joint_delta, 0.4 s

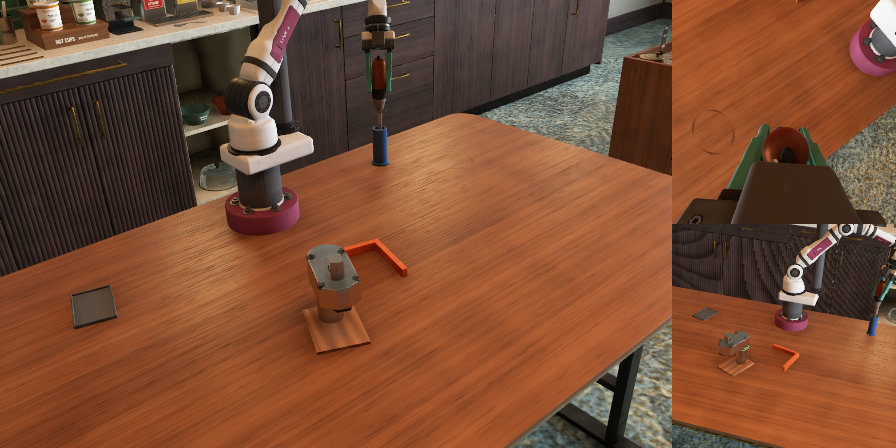R joints -104 38 74 -49 108 112, -35 398 212, 32 -28 -91, -64 -76 1, 36. Camera 1208 -676 737, -70 52 -49, 61 79 -5

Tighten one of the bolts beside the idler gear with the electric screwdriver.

R523476406404667372464
